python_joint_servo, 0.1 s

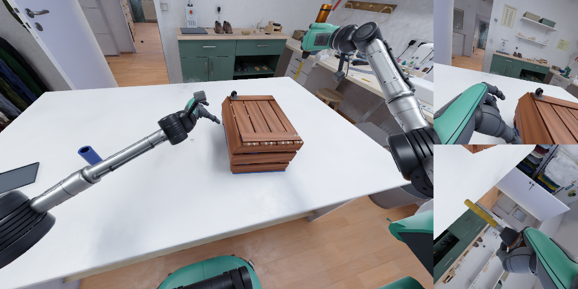R joints 72 55 -28 61 86 -38 -121, 746 -541 1112, 87 -49 -12, 47 87 -14, 0, tips 34 64 102, 20 39 66, 5 38 66, -9 34 62, -22 32 59. L joints 65 21 -69 97 6 -46 114, 613 -122 921, 32 -77 -56, -95 -24 -21, 55, tips 15 1 125, 15 -94 125, 6 -44 74, -10 -40 67, -21 -39 59. Torso joints 198. Base. Head -14 37. Camera 162 -21 1244, 65 -19 -74, -23 -97 4
right.servo_j([1.265, 0.969, -0.487, 1.060, 1.494, -0.660, -2.112])
right.gripper.move(0.000)
right.move_thumb(0.034, 0.064, 0.102)
right.move_index(0.020, 0.039, 0.066)
right.move_middle(0.005, 0.038, 0.066)
right.move_ring(-0.009, 0.034, 0.062)
right.move_little(-0.022, 0.032, 0.059)
left.servo_j([1.142, 0.369, -1.202, 1.686, 0.102, -0.804, 1.984])
left.gripper.move(0.055)
left.move_thumb(0.015, 0.001, 0.125)
left.move_index(0.015, -0.094, 0.125)
left.move_middle(0.006, -0.044, 0.074)
left.move_ring(-0.010, -0.040, 0.067)
left.move_little(-0.021, -0.039, 0.059)
torso.move(0.198)
base.move(0.000, 0.000, 0.000)
head.move(-0.240, 0.652)

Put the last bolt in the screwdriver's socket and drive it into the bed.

right.servo_j([1.269, 0.970, -0.489, 1.060, 1.491, -0.665, -2.104])
right.move_thumb(0.034, 0.065, 0.102)
right.move_index(0.021, 0.047, 0.057)
right.move_middle(0.005, 0.047, 0.059)
right.move_ring(-0.011, 0.044, 0.054)
right.move_little(-0.022, 0.041, 0.048)
left.servo_j([1.257, 0.427, -1.294, 1.628, 0.374, -0.810, 1.745])
left.gripper.move(0.045)
left.move_thumb(0.015, -0.003, 0.125)
left.move_index(0.015, -0.081, 0.111)
left.move_middle(0.006, -0.043, 0.075)
left.move_ring(-0.010, -0.040, 0.066)
